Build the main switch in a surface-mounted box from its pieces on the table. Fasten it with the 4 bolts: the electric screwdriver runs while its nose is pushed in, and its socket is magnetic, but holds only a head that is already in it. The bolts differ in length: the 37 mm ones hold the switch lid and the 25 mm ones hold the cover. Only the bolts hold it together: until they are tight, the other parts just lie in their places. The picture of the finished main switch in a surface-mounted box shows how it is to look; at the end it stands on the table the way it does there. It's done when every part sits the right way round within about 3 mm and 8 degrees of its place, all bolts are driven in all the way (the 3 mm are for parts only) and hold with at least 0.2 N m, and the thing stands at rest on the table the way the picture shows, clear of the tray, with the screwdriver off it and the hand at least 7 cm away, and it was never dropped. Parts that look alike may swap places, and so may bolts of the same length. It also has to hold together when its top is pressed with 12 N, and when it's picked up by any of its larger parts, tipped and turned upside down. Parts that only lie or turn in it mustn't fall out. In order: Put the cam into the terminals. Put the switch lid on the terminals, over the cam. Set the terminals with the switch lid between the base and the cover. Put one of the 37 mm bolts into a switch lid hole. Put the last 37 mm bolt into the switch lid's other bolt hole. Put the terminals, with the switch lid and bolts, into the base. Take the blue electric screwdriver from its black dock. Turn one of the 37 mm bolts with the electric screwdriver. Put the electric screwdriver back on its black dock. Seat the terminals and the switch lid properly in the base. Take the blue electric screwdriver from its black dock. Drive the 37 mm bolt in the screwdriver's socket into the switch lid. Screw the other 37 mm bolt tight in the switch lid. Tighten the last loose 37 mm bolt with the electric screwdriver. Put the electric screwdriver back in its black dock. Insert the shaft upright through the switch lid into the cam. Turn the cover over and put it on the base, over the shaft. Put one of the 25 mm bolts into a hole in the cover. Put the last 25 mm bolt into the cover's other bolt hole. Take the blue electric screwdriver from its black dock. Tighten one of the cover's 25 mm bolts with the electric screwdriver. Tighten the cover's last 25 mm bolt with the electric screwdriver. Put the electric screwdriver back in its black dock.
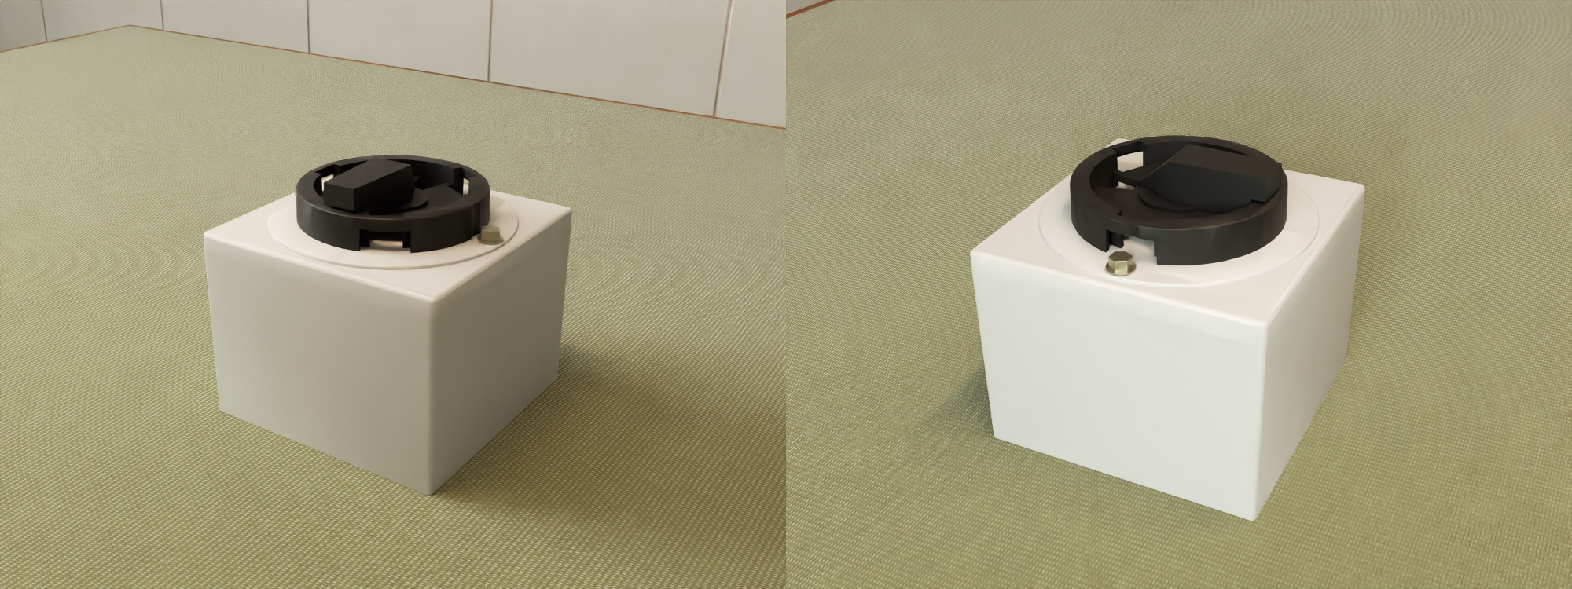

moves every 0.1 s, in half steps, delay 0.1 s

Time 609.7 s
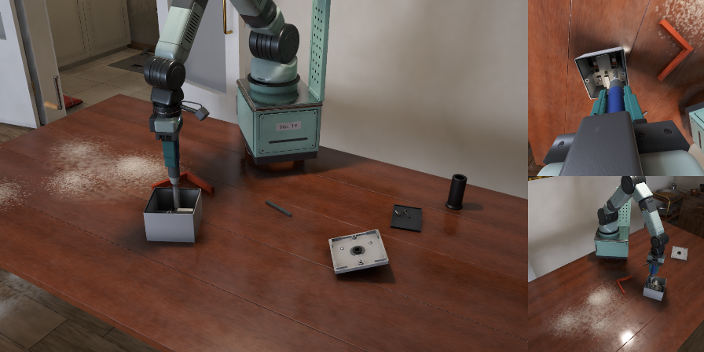C528 R444656554500600500504500600030e473538602

R500506500
hold
R500506500
hold
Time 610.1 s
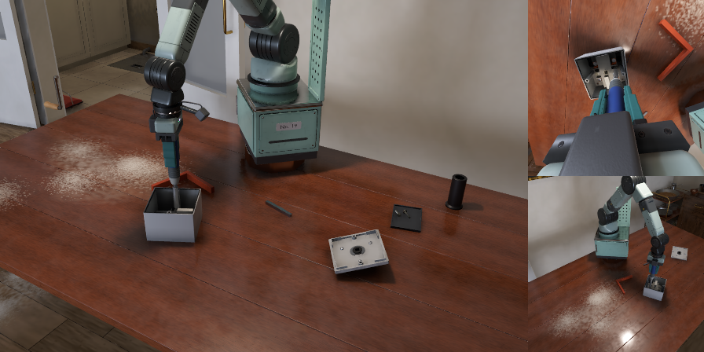C528 R444656554500600501504499600030e473538602

R499506502
hold
hold
hold
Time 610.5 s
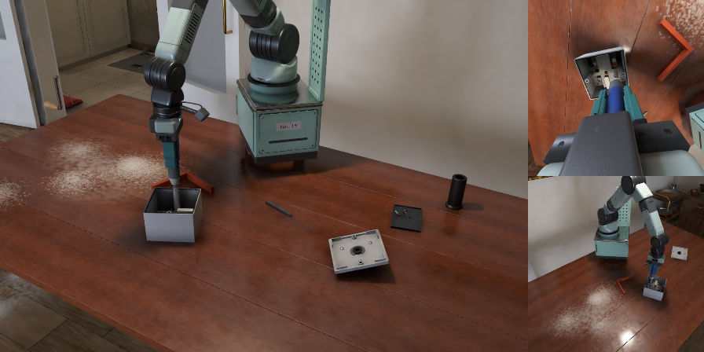C528 R444657554500600500504500600030e473538602

Re507502492
hold
R500506500
R500512500
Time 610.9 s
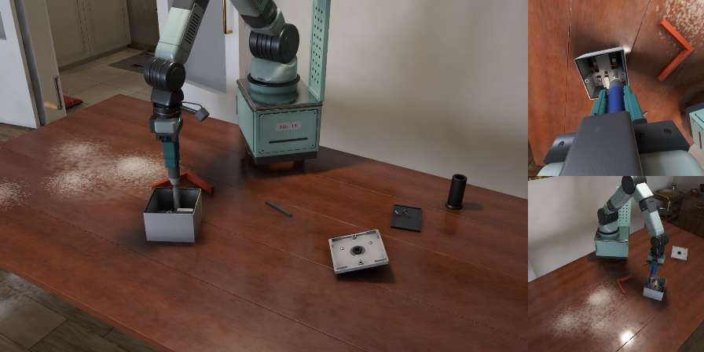C528 R444657554500600500504500600030e473538601

R500516500
R500516500
R499518502
hold
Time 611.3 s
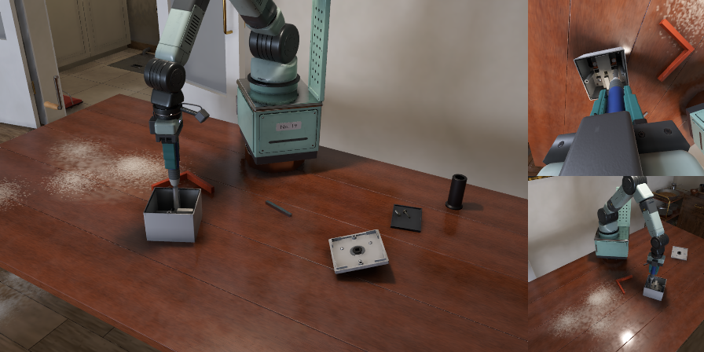C528 R444657554500600501504499600030e473539601

R501518503
R502520501
hold
hold
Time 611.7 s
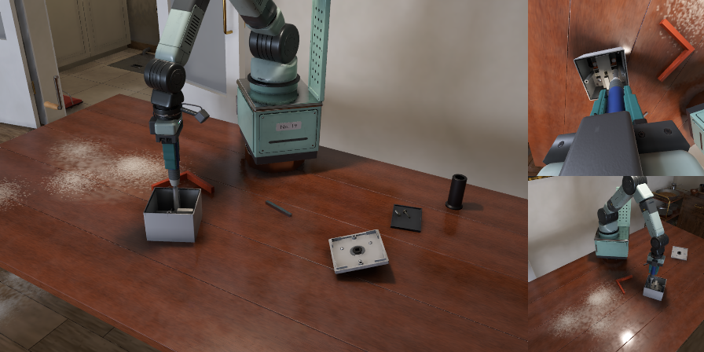C528 R444658554500600501504499600030e473539601

hold
R499520502
hold
R501520503
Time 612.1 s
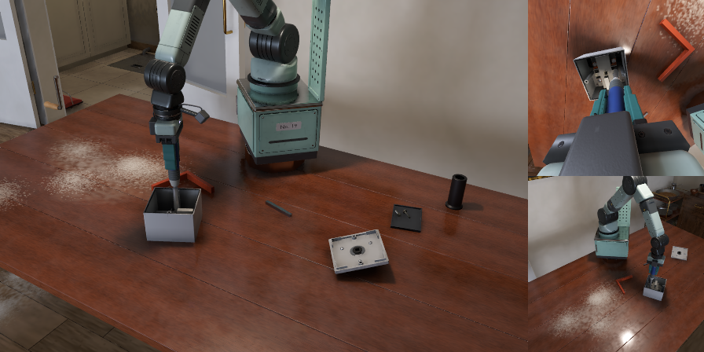C528 R444658554500600501504499600030e473539601

hold
R502520501
hold
hold
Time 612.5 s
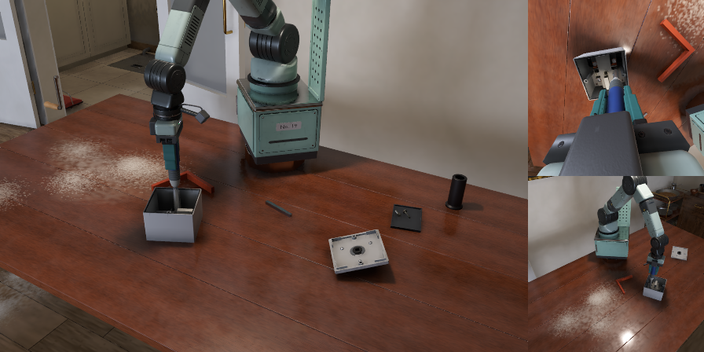C528 R444658554500600501503499600030e473539601

hold
R499522502
hold
hold
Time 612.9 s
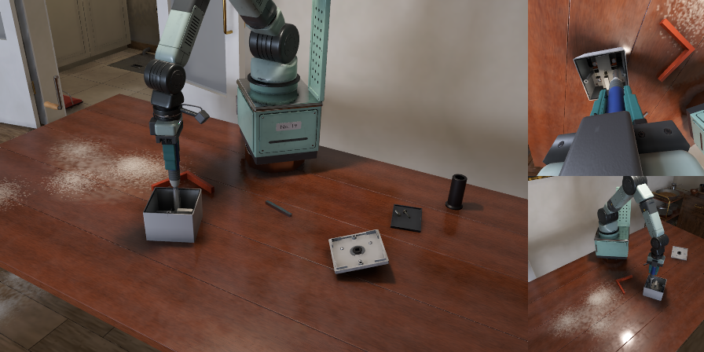C528 R444658554500600501504499600030e473539601

hold
hold
hold
Re508508484
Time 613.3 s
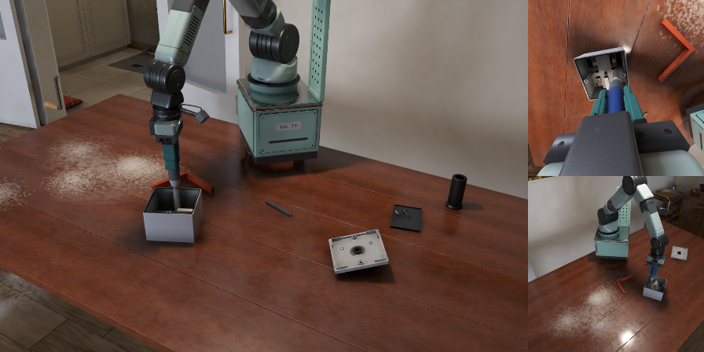C528 R444658554500600501504499600030e473539601

R500506500
R502470501
R500446500
R500458500
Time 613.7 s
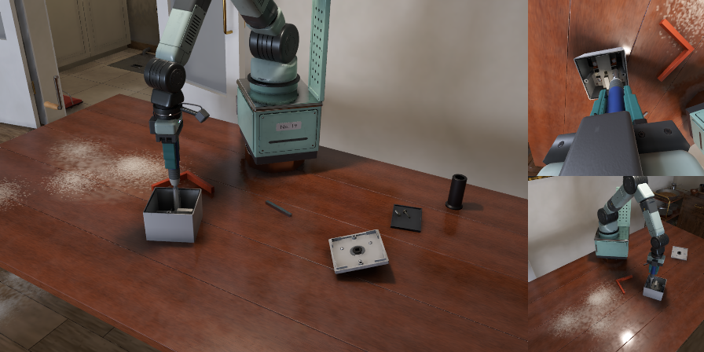C528 R444654554500600500504500600030e476536602

hold
hold
hold
hold
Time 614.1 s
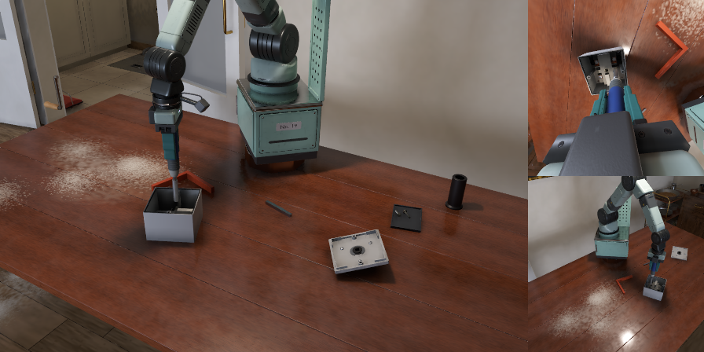C528 R444651554500600501504499600030e477536603

hold
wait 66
R498490493
R495482483
R491480467
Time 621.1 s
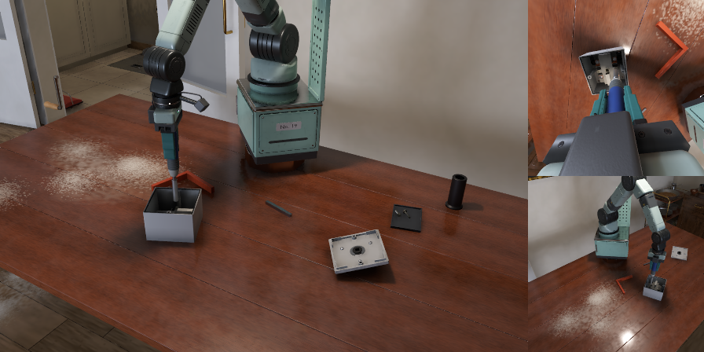C528 R443649552499600500504500600030e477536603

R487488455500502500500
R485498448
R485508448498502499500
R489516460
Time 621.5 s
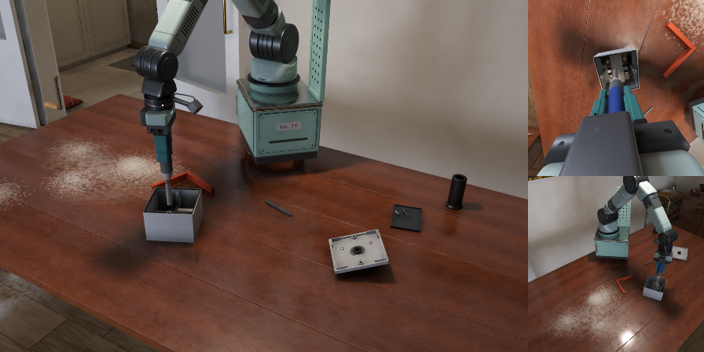C528 R440648543500600500505500600030e475541598

R493520472
R497516486
hold
hold
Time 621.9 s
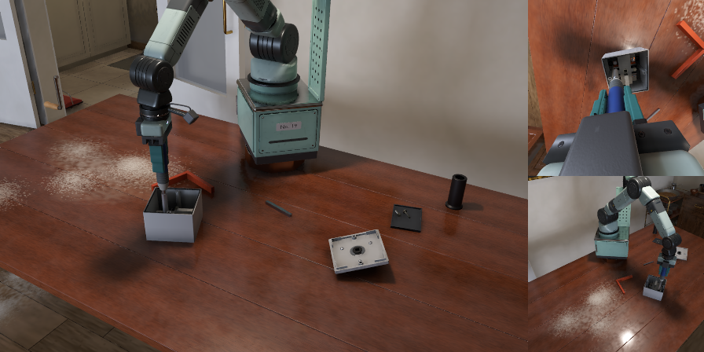C528 R440652539500600500505500600030e474544595

R500498500
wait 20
R504500499
R507502498
R509504499
R509504499
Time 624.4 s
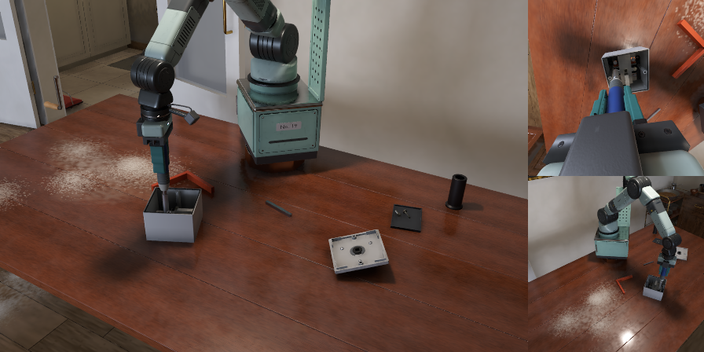C528 R440652539500600500505500600030e475544594

R511502500
R511504500502500501500
R506504500
R504506499
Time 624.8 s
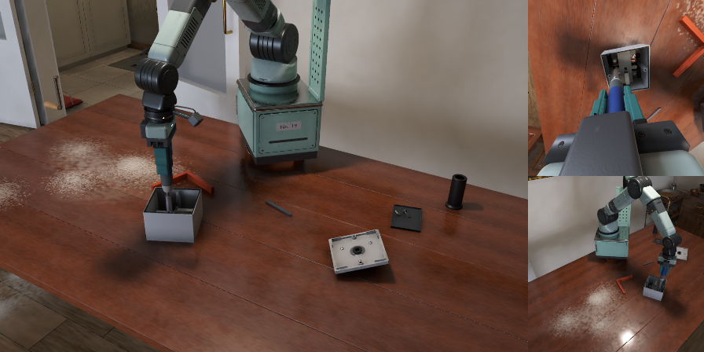C528 R443653538500600501505499600030e476544594

R503508499
R502508501
hold
R500500500
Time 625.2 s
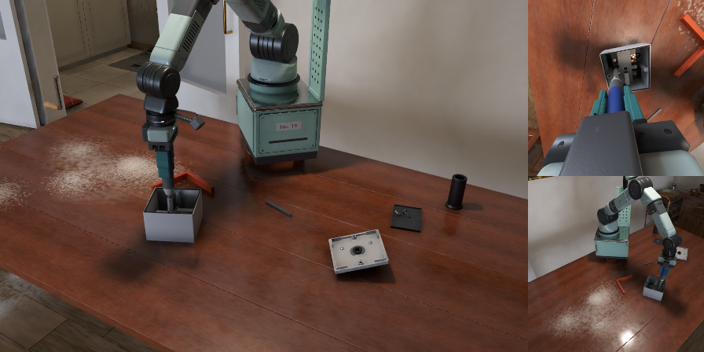C528 R443655538500600501505499600030e475545593

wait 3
R500500500
R500506500
R500510500
R500512500
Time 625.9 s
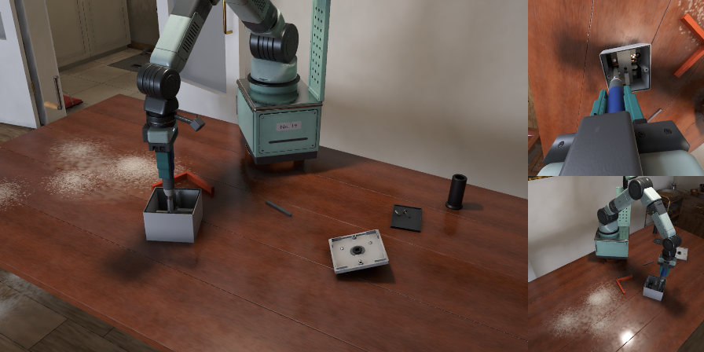C528 R443656538500600501505499600030e475545593

R500516500
R502518501
R499514502
R499514502
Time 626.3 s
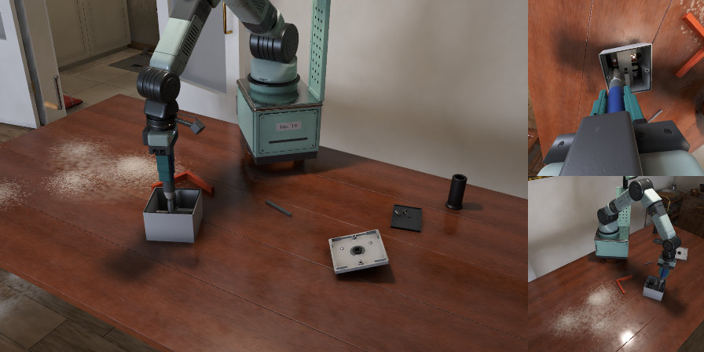C528 R443658538500600501505499600030e475546592

R499518502
R500518500499500502500
R500520500
R502522501
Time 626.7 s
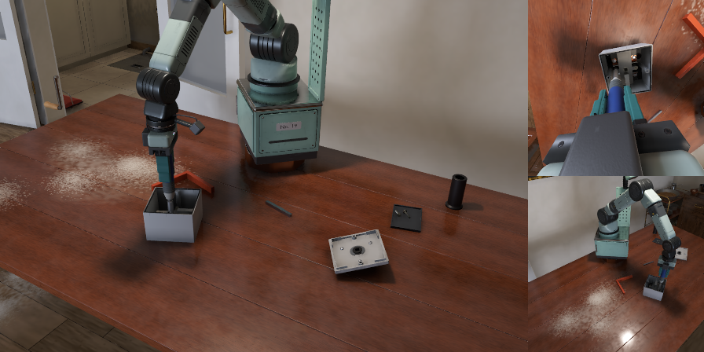C528 R443658538500600501504499600030e475547592

hold
hold
R499524502
hold
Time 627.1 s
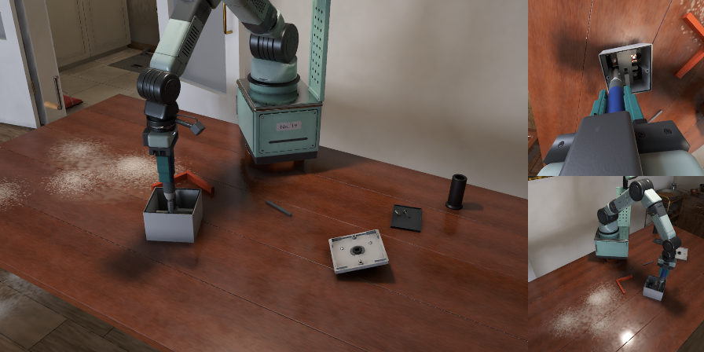C528 R443658538500600501505499600030e475547592

hold
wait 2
R501522503
hold
hold
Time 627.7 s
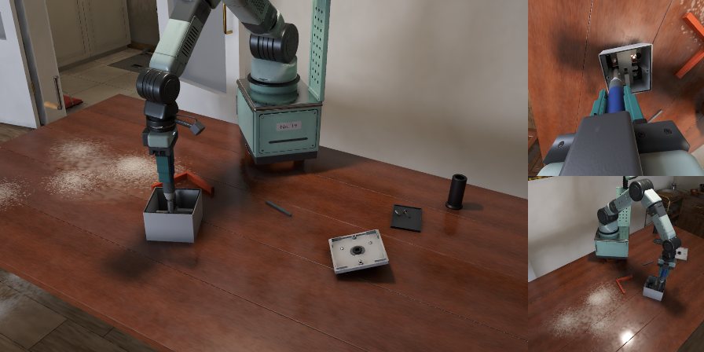C528 R443658538500600501505499600030e475547592

R500524500
hold
hold
R501522503
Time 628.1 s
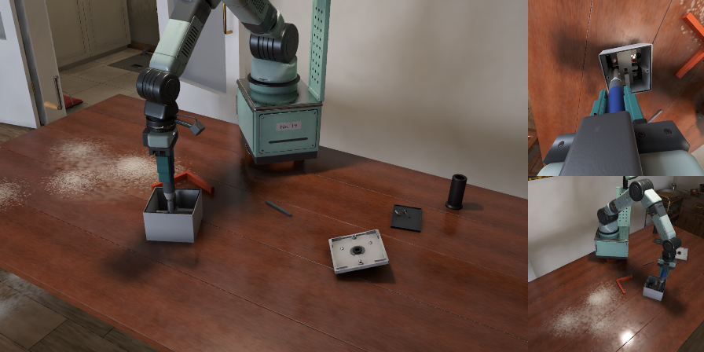C528 R443658538500600501505499600030e475547592

hold
hold
hold
hold
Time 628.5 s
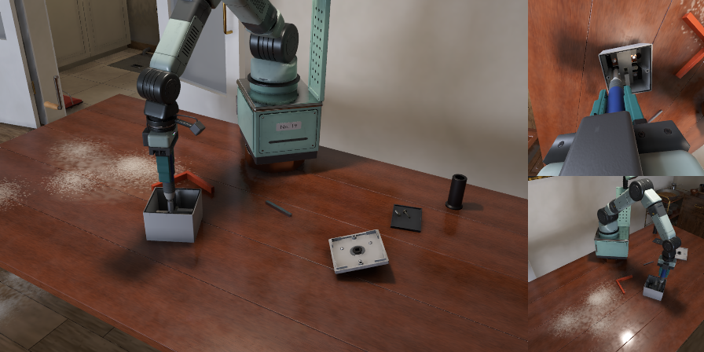C528 R443658538500600501505499600030e475547592

hold
hold
R500492500
R500450500
R500442500
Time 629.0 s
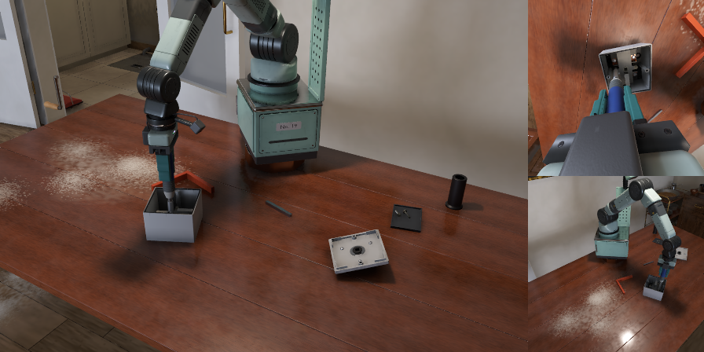C528 R443654539499600501505499600030e476545593

R500462500
hold
hold
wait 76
Re479500511
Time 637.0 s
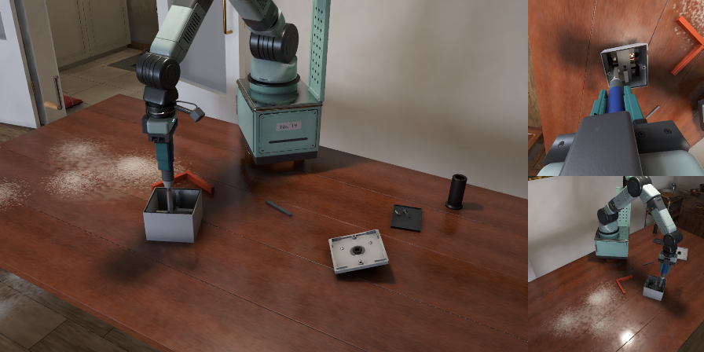C528 R443650539499600500505500600030e477542595

Re458502521
Re452504525
Re452506525
Re450510526
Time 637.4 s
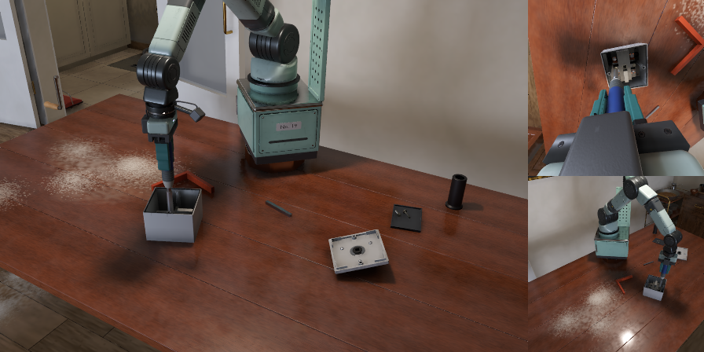C528 R443650539499600501505499600030e468543600

Re450512526
Re451516524
Re449520524
Re449522524
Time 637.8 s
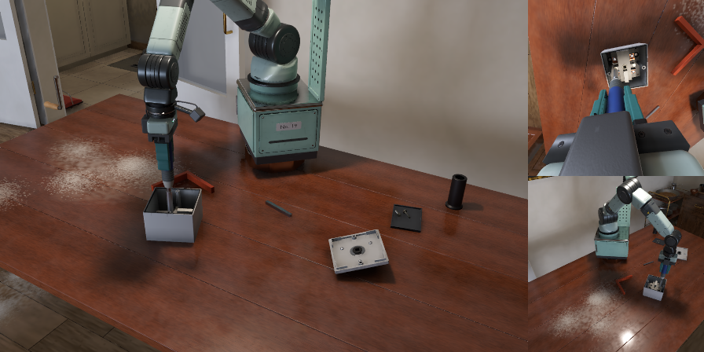C528 R443650538499600501505499600030e458546605

Re449528524
Re447532523
Re446538525
Re447542523
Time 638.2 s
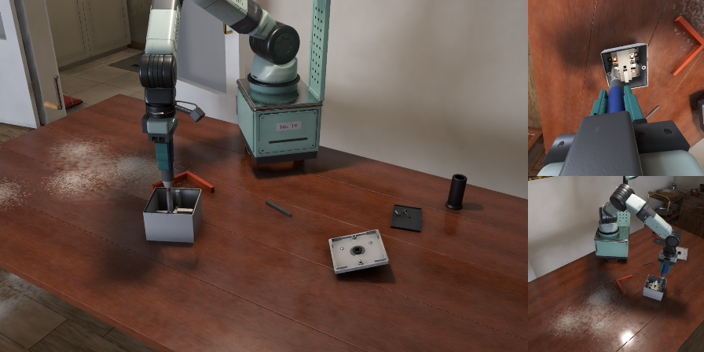C528 R443650538499600501505500600030e447552610

R500494500e454540521
R500474500
R504456501e497490514
R516452502500498500500
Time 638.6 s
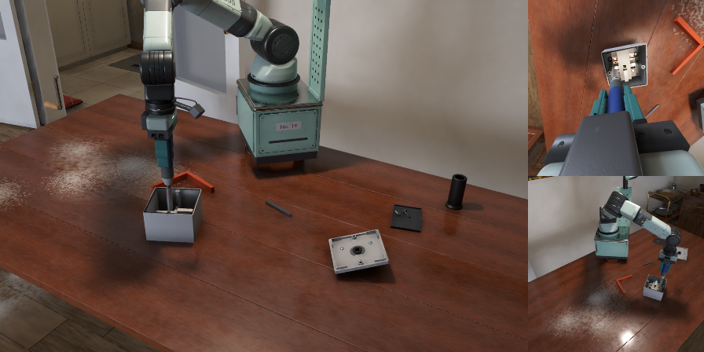C528 R443645539499600500505500600030e441556614

R534460506500494500500
R561466514501484498500
R580472519501476498500e522468510
R594480522501472498500
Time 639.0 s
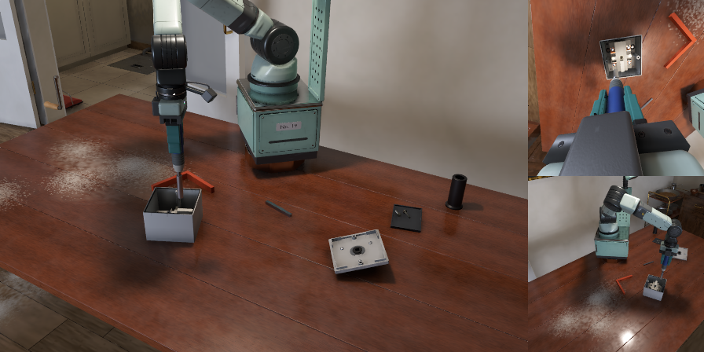C528 R454638541500600500495500600030e445550616

R602484523500470500500e525472503
R606486524500470500500
R606488526501470498500
R604490523501472498500e527482491
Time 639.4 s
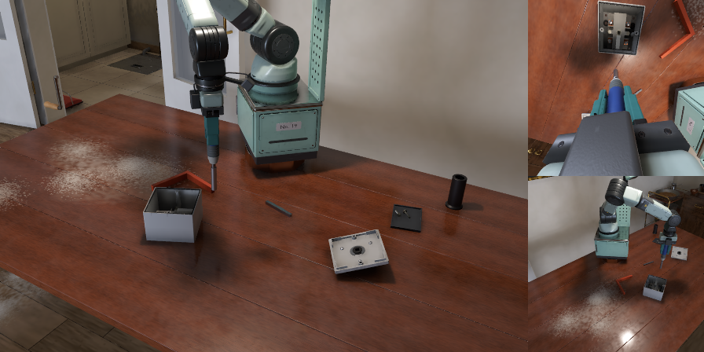C528 R476635546500600500474500596030e451544616

R607490522501474498500
R602492523501474498500
R604492523499474497500e531488479
R601492520499474497500
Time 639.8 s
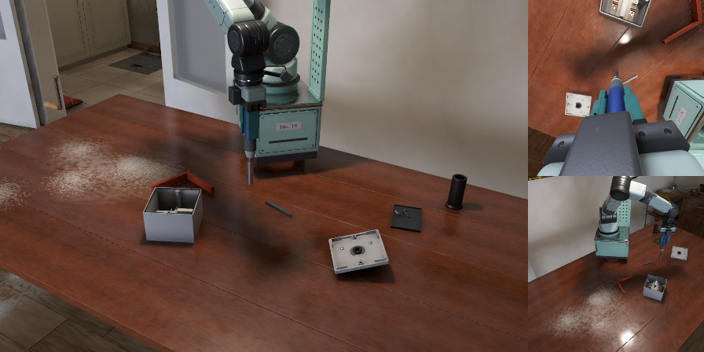C528 R498634550500600500456500590030e458540613

R603492521501474498500e534494470
R605494521500476500500
R602496523500476500500e543498465
R602496523501476498500
